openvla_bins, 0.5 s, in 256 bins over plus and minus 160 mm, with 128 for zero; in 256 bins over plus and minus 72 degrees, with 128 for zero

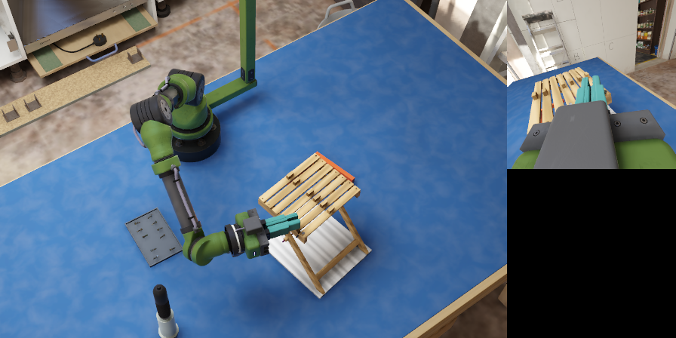R 89 117 1602, 95 -26 17, 31 78 -54, 6. Camera 1605, 0 -59 -81

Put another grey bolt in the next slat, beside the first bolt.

128 131 130 128 128 128 0
